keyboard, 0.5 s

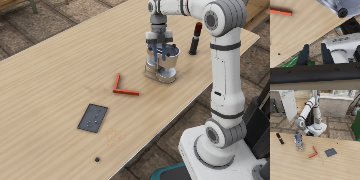R 118 698 833, 8 90 -42, 99 -2 15, 28. Base. Camera 1679, 1 74 67, 100 -1 0

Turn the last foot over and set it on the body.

> a65 f13 s91 k7 q1 l1
